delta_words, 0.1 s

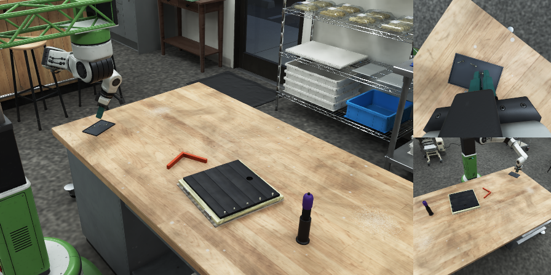R -562 1014 2039, -41 91 2, 4 0 100, 9. Base. Camera 1077, 0 49 87, 100 1 0

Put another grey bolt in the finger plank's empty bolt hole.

R right 1 down 1 tipleft 1 open 1
